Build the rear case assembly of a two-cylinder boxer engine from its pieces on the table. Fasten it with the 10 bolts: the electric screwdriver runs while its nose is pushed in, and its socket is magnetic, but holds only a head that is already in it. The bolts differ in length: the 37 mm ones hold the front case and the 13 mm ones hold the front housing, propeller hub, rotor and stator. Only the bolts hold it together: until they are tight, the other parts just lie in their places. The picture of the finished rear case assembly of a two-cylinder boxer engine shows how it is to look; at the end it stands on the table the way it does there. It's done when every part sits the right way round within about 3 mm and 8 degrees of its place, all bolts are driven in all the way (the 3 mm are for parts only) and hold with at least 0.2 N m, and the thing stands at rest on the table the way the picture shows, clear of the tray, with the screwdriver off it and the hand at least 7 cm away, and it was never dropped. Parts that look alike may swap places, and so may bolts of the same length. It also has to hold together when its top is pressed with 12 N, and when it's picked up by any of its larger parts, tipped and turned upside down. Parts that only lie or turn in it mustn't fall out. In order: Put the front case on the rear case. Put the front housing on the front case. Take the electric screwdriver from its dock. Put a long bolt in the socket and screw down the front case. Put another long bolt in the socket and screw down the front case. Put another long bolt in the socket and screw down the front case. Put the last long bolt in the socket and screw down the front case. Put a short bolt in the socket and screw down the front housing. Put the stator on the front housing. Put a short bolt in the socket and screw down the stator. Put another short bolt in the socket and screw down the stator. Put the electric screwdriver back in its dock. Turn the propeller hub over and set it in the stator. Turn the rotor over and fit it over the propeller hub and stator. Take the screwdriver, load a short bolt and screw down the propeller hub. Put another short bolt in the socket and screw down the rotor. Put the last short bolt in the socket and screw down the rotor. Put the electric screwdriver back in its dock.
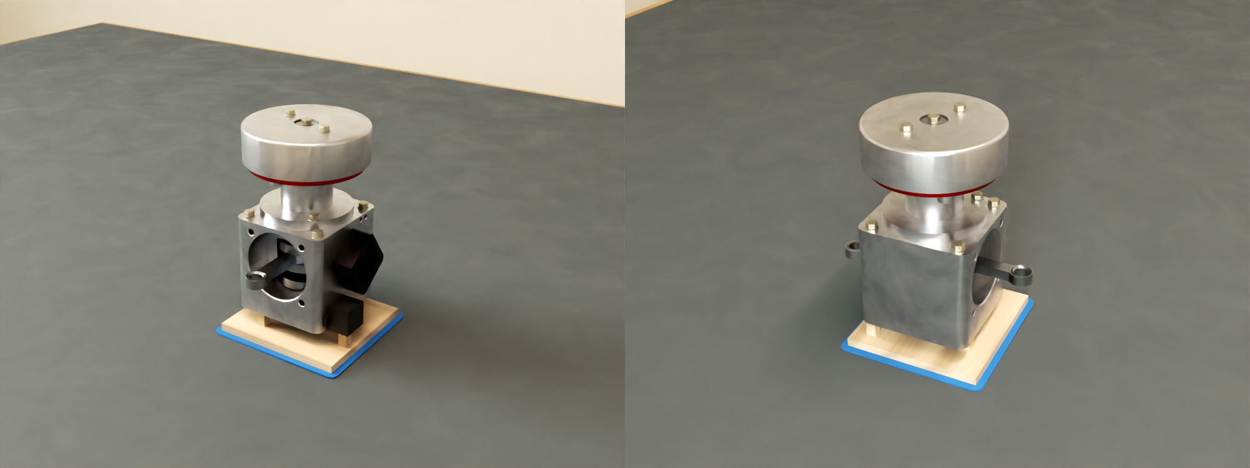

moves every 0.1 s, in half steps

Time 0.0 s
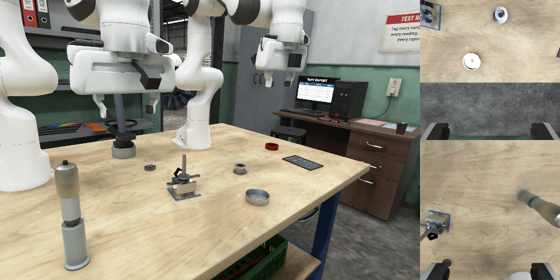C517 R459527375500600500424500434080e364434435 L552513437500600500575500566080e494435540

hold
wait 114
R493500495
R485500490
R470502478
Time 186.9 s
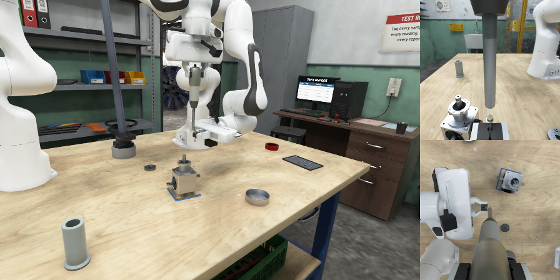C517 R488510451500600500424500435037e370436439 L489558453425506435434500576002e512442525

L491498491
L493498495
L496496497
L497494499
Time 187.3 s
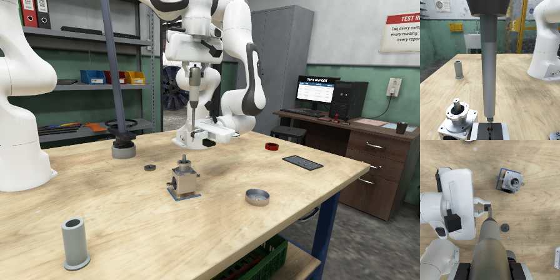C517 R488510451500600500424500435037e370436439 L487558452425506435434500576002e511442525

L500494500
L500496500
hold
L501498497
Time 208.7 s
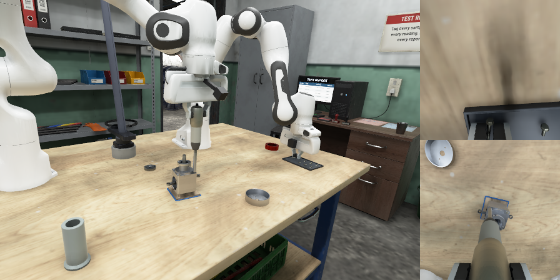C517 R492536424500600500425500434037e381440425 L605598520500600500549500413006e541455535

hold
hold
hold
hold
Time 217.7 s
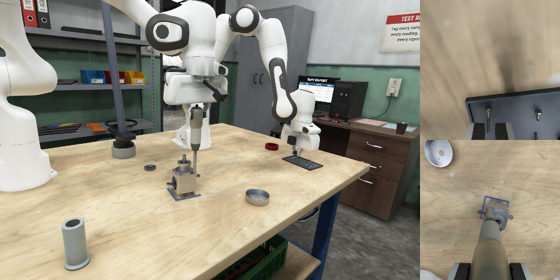C517 R492537424500600500425500434037e381440425 L605595520500600500543500410010e539453536

L500516500
L500512500
L502506499
L500504500
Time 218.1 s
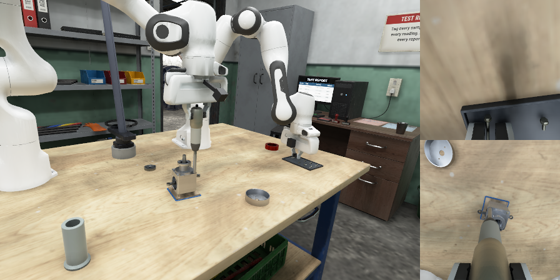C517 R492537424500600500425500434037e381440425 L605597520500600500542500409010e541455536

hold
hold
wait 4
L500500500500500500490
hold
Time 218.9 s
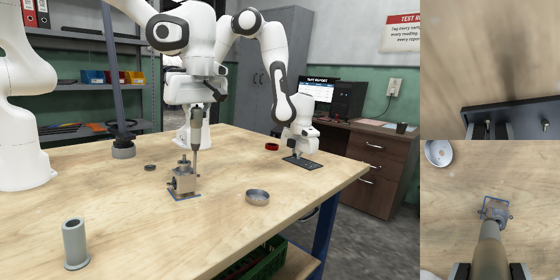C517 R492537424500600500424500434037e381440425 L605598520500600500542500409010e541455536

hold
hold
hold
hold
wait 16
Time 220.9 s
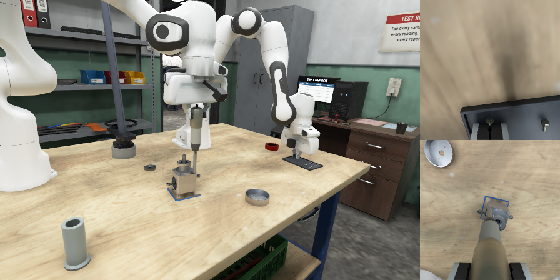C517 R492537424500600500424500434037e381440425 L605598520500600500542500409002e541455536

L500494500
L500488500
L496478497498494501500
L487470493496486505500
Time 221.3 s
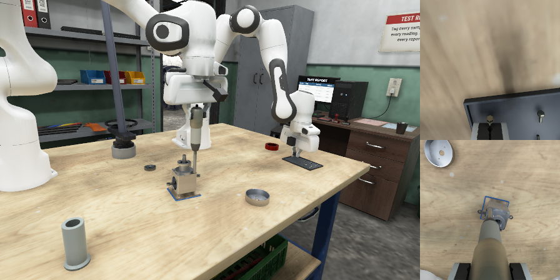C517 R492537424500600500424500434037e381440425 L604595520499600499545500411002e539454536

L478460489494476510500
L468458483492466514500
L460460476490456519500
L454464475489452522500
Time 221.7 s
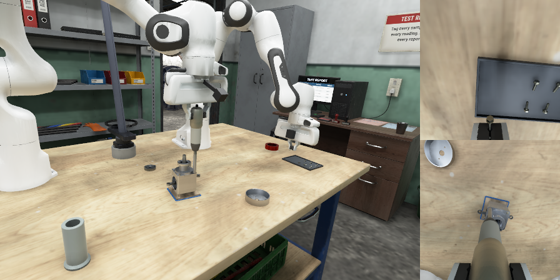C517 R492537424500600500424500434037e381440425 L597586516490599492568500426002e532448539

L449466473491450525500
L446468472494448526500
L445470471495450528500
L443474472496450530500
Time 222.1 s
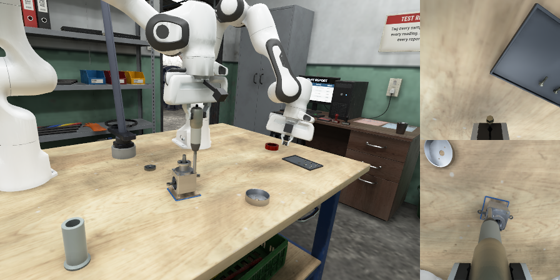C517 R492537424500600500425500434037e381440425 L586580510477595481589512456002e524443541

L443476472497450531500
L443478472498452530500
L445478471501454531500
L444478469503454535500
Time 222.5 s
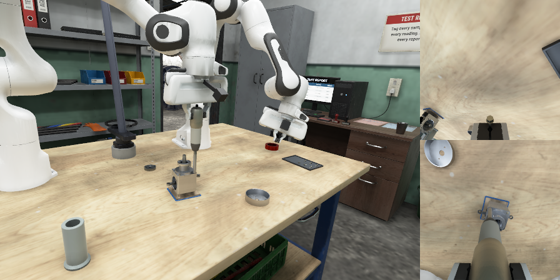C517 R492537424500600500424500434037e381440425 L574575504466589471594533490002e518440542

L442482468504454537500
L440484469504454537500
L440486469505456538500
L440486469508458539500
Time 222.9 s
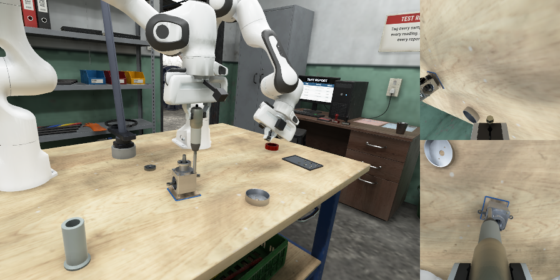C517 R492537424500600500424500434037e381440425 L561572497454580460579557522002e514438542

L440486469509460541500
L441484471510462543500
L441486471512462543500
L442484468512464543500
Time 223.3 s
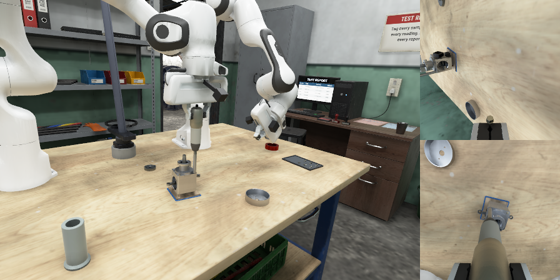C517 R492537424500600500424500434037e381440425 L549568491444568452549573547002e511438542

L441484466513466545500
L443486467516468546500
L442488470516470546500
L442488470516472546500
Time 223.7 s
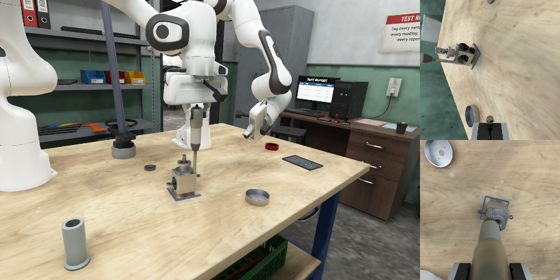C517 R492537424500600500424500434037e381440425 L538566485437556446515577562002e510437541

L444488469517474548500
L444490469520476548500
L443490467521478550500
L442488468521480550500
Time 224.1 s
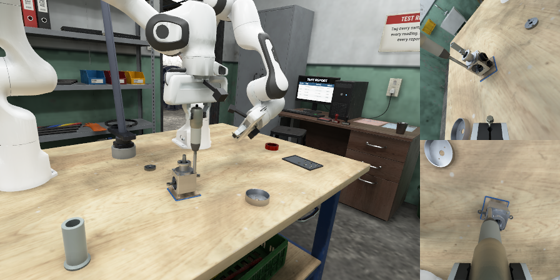C517 R492537424500600500424500434037e381440425 L525563477430539440472563573002e511438539

L442488468521482550500
L443488467521482550500
L447490465523486551500
L449490466523488551500
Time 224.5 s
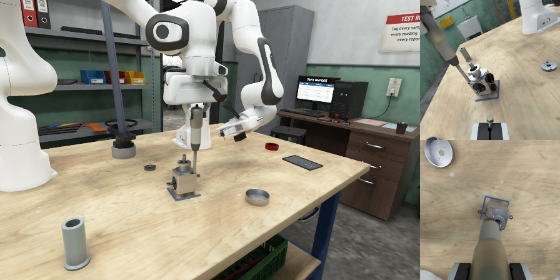C517 R492537424500600500424500434037e381440425 L513561470426522437445534576002e513439536

L448488467522490549500
L450486468520492544500
L457490471515494535500
L466494475510496526500
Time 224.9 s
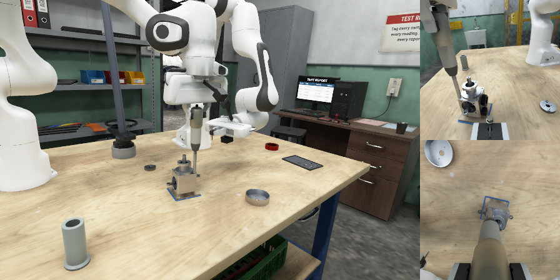C517 R492537424500600500424500434037e381440425 L504558464425510435435507576002e515441532

L477498483507498517500
L486500492
L494500497501500502500
hold
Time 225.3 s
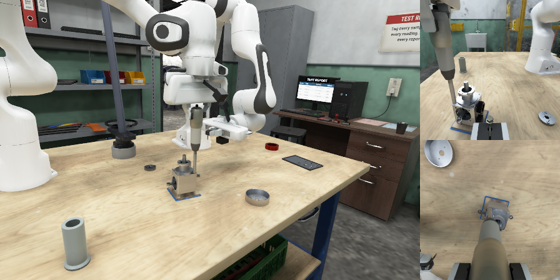C517 R492537424500600500424500434037e381440425 L500558462425506434434500575002e516442530

hold
hold
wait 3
R500500500
R500492500
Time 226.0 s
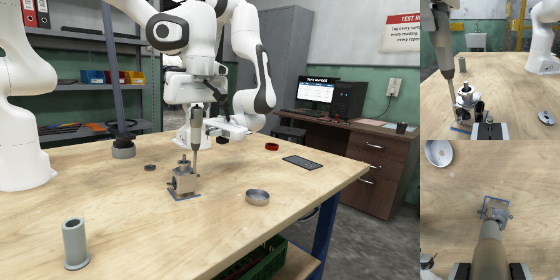C517 R492537424500600500424500434037e381440425 L500558462425506435434500575002e516442530

R500478500
R499458498
R499436503 L497500499
R500430509 L493500495
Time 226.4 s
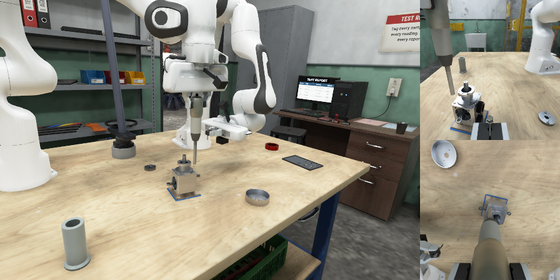C517 R491528424500600500424500435037e378438428 L500558462425506435434500575002e516442530

R501430527 L487500489
R497436545 L481500486
R493446566 L475500479
R489456579 L470500475
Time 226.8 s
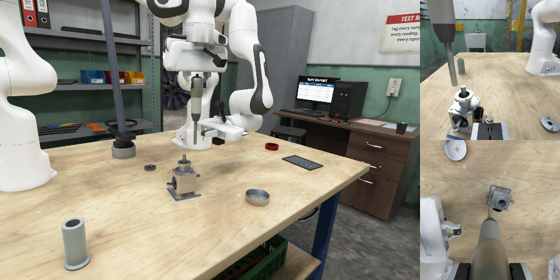C517 R490515435500600500424500435037e374437433 L495558458425506435435500576002e515442528

R488464582 L471500477
R489470576 L473500480
R491480558 L481500483
R494488540 L489500488
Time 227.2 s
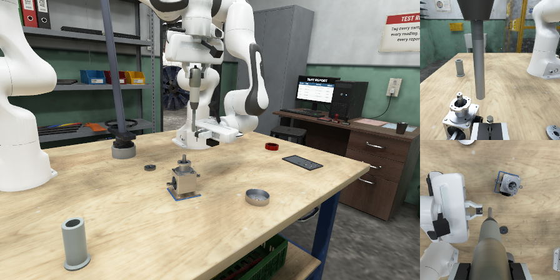C517 R488510449500600500424500435037e371436438 L491558454425506435434500576002e513442526

R497492520 L494500494
hold
R501498502
hold
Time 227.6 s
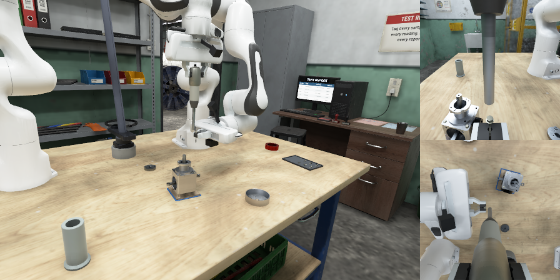C517 R488510451500600500424500435037e370436439 L490558453425506435434500576002e513442526

R500498500
hold
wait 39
L499500498500500500507
L496500497
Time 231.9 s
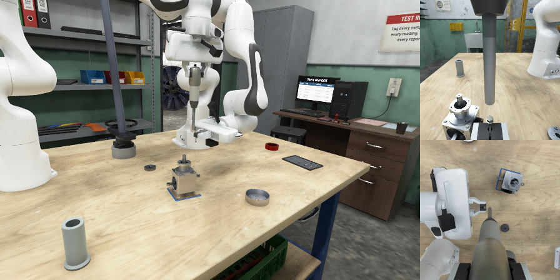C517 R488510451500600500424500435037e370436439 L490558453425506435434500576002e513442526

L493498495
L491496491
L490496490
L492496493
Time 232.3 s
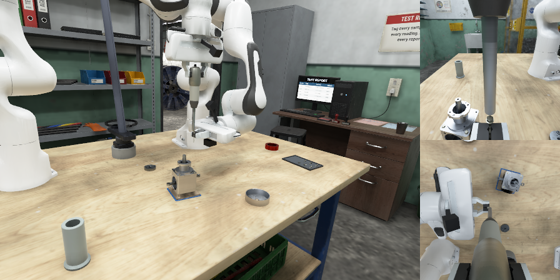C517 R488510451500600500424500435037e370436439 L488557452425506435434500576002e512442525

L495496496
L499494498
L499494498
hold
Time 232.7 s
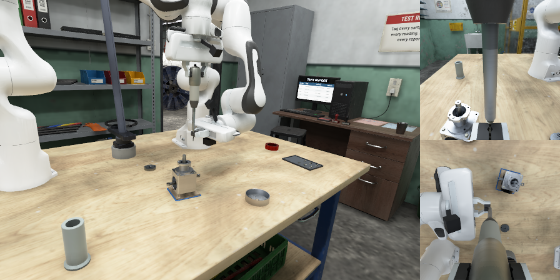C517 R488509451500600500424500435037e370436439 L488556451425506435434500575002e511442526

L500496500
L502496499
hold
L500496500
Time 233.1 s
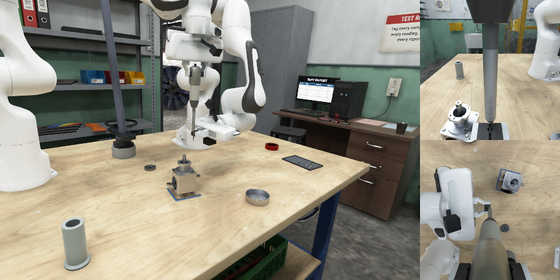C517 R488509451500600500424500435037e370436439 L488556451425506435434500576002e511441526

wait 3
L499498498
hold
L499496498
L500492500
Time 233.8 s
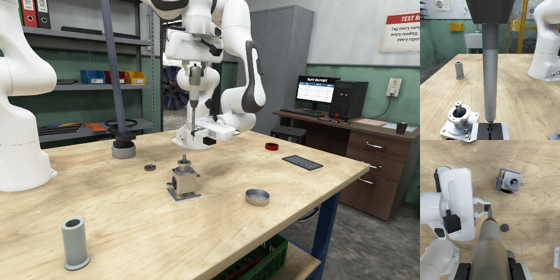C517 R488509451500600500424500435037e370436439 L488556451425506435434500575002e510441526

L500490500
L500490500
L500490500
L500492500498500501490
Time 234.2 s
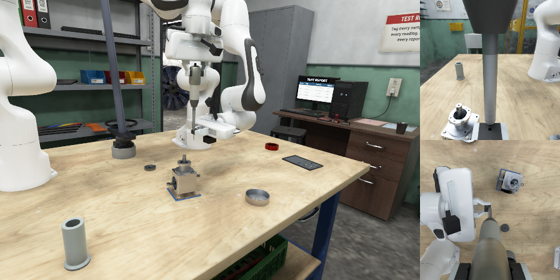C517 R488509451500600500424500435037e370436439 L488554451425506435434500576001e509440527

L500494500498500501507
L500498500
L500504500500498500490
L500506500
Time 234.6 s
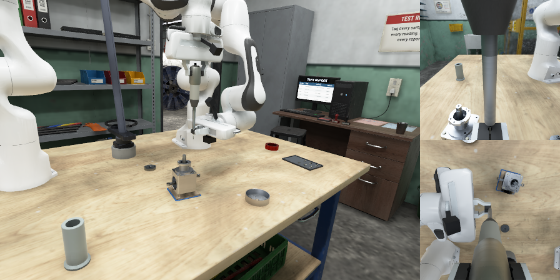C517 R488509451501600500424501434037e370436439 L488555451425506434434500575001e509441527

hold
hold
hold
hold
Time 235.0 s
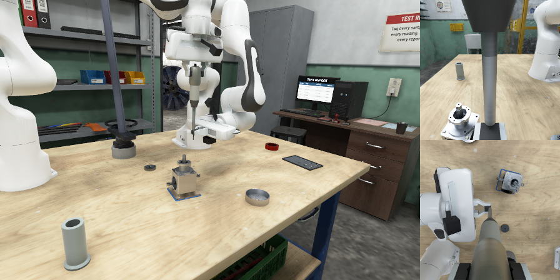C517 R488509451500600500424500435037e370436439 L488555451425506434434500575000e509441527

hold
hold
hold
hold
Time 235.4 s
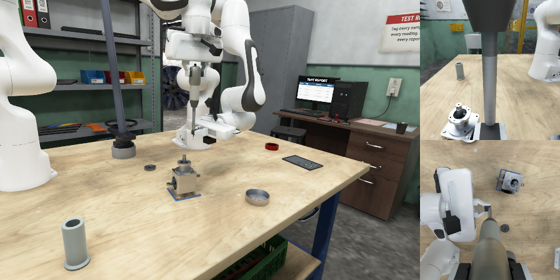C517 R488509451500600500424500434037e370436439 L488555451425506434434500575000e509441527

hold
hold
hold
L500500500500500500514
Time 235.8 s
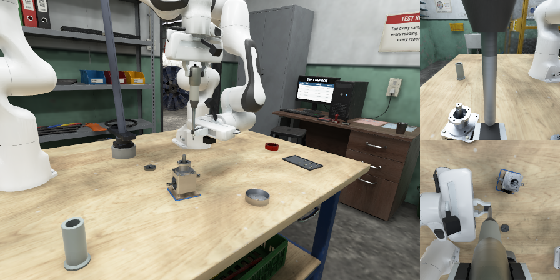C517 R488509451500600500424500435037e370436439 L488555451425506434434500575000e509441527

hold
L500502500
hold
L501500502
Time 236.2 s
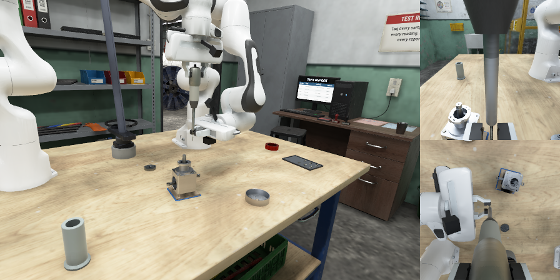C517 R488510451500600500424500435037e371436439 L488555451425506434434500575014e510441527

L505500504
L509502509
L514502513
L515502515
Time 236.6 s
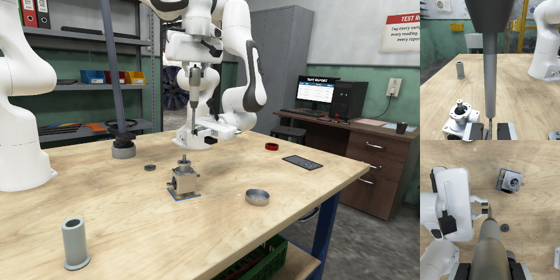C517 R488510451500600500424500435037e370436439 L490556453425506434434500575014e510441527

L514502513
L509502509
hold
hold
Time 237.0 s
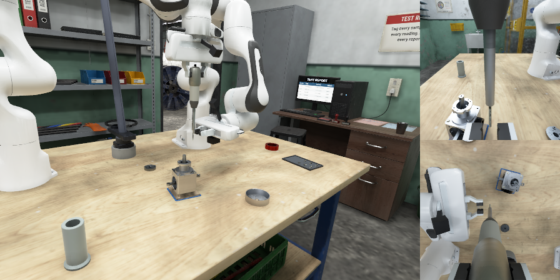C517 R488510451500600500424500435037e370436439 L492556455425506434434500575014e511441528

hold
hold
hold
hold
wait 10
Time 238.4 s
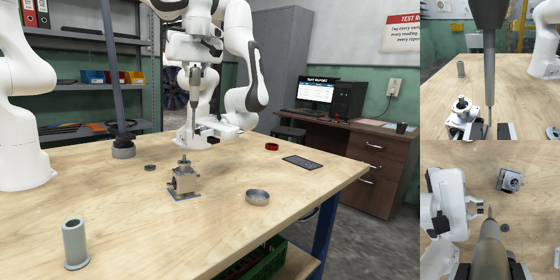C517 R488510451500600500424500435037e370436439 L491556455425506434434500575014e511441528

hold
hold
hold
hold
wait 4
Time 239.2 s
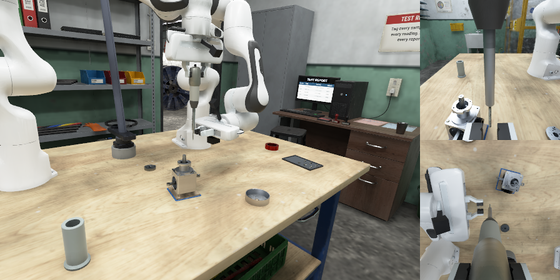C517 R488510451500600500424500435037e370436439 L491556455425506434434500575014e511441528

hold
hold
hold
hold
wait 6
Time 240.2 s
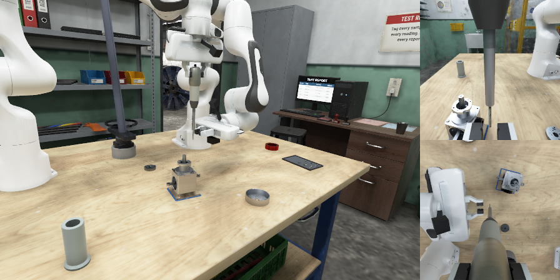C517 R488510451500600500424500435037e370436439 L491556455425506434434500575014e511441528

hold
hold
hold
hold
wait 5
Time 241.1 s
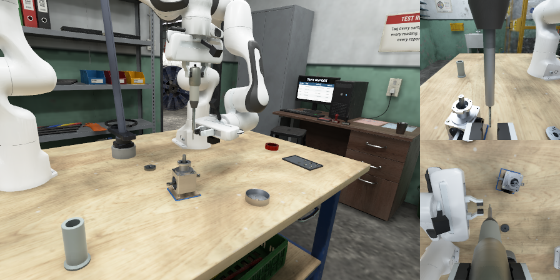C517 R488510451500600500424500435037e370436439 L491556455425506434434500575014e511441528

hold
R499498498 L503500501
R496498493 L507502505502500499500
R492500486 L520502512504500495500
R485500476 L536504519509500491500
